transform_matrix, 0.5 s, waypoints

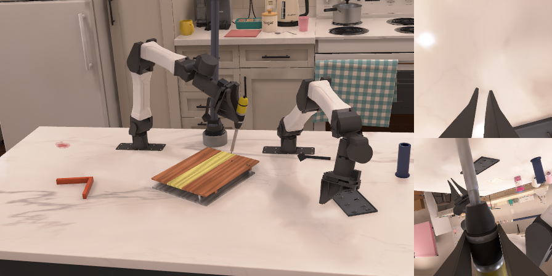R 306 146 983, 31 84 -45, -93 36 4, 32. L 542 430 813, 30 -18 -94, -87 34 -35, 11. Camera 2036 417 1634, -90 -20 -38, -19 98 -6
right matrix: -0.191 -0.932 0.307 0.306 -0.407 0.360 0.840 0.146 -0.893 0.036 -0.448 0.983; gripper: 0.032
left matrix: -0.383 -0.873 0.304 0.542 -0.923 0.343 -0.176 0.430 0.049 -0.347 -0.936 0.813; gripper: 0.011

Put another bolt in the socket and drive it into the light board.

right matrix: -0.205 -0.907 0.368 0.278 -0.423 0.421 0.802 0.136 -0.883 0.009 -0.470 0.967; gripper: 0.027
left matrix: -0.080 -0.980 0.182 0.523 -0.996 0.071 -0.054 0.478 0.040 -0.185 -0.982 0.802; gripper: 0.012
